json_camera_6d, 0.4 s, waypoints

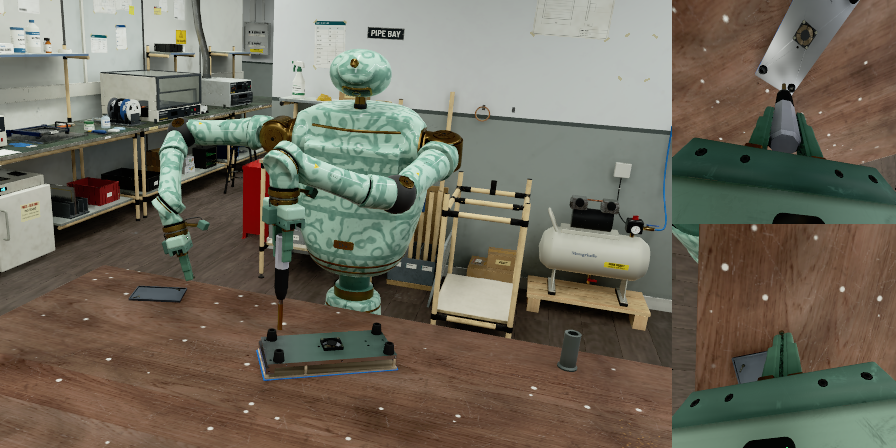R -417 147 1752, 23 96 15, 6 14 -99, 2. L -121 67 1385, -5 96 28, 55 26 -79, 29. Base. Camera 1515, 5 -96 -29
{"right": {"position": [-0.417, 0.147, 1.752], "rotation": [0.970, -0.242, 0.030, 0.064, 0.137, -0.988], "gripper": 0.002}, "left": {"position": [-0.121, 0.067, 1.385], "rotation": [0.831, -0.113, 0.544, 0.553, 0.261, -0.791], "gripper": 0.029}, "base": [0.000, 0.000, 0.000]}

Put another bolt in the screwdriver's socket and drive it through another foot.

{"right": {"position": [-0.329, 0.145, 1.699], "rotation": [0.790, -0.589, -0.171, -0.181, 0.043, -0.983], "gripper": 0.000}, "left": {"position": [-0.123, 0.014, 1.450], "rotation": [0.832, -0.118, 0.542, 0.552, 0.265, -0.791], "gripper": 0.019}, "base": [0.000, 0.000, 0.000]}
